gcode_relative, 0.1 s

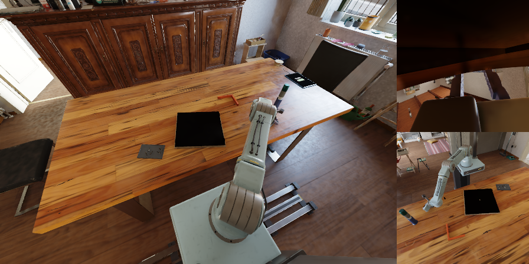R 437 -615 16, -51 -64 -57, 78 -62 0, 33. Base. Camera 11 155 744, 59 -25 -77, -39 -92 0

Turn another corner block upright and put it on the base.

G91 G1 X0.9 Y-0.4 Z0.0
